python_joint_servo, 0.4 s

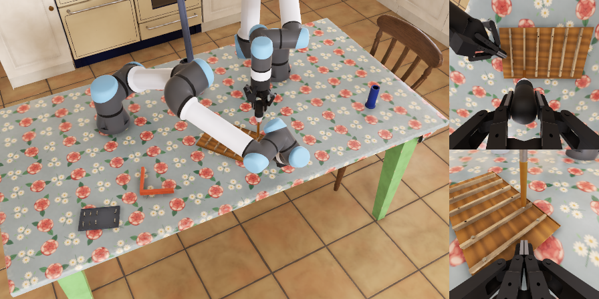R joints 29 66 36 56 67 21, 544 114 792, -76 3 -65, 3 100 1, 0. L joints 23 0 112 113 91 -29, 439 115 961, 1 0 -100, -79 -61 -1, 36. Camera 1603 -565 2151, -62 28 -73, 42 91 -1
right.servo_j([0.511, 1.149, 0.626, 0.978, 1.164, 0.365])
right.gripper.move(0.000)
left.servo_j([0.403, 0.007, 1.950, 1.965, 1.582, -0.506])
left.gripper.move(0.036)

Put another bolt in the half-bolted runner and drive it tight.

right.servo_j([0.511, 1.149, 0.634, 0.987, 1.162, 0.366])
left.servo_j([0.399, 0.000, 1.959, 1.973, 1.579, -0.510])
left.gripper.move(0.026)
